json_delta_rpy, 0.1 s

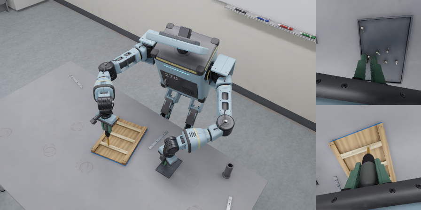R 635 -185 935, 0 1 -100, 1 -100 -1, 31. L 561 161 777, -6 -15 -99, 37 92 -16, 12. Base. Camera 1486 517 2212, -65 -30 -70, -48 87 7

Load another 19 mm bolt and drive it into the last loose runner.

{"right": {"grip": 0.00}, "left": {"grip": 0.10}}
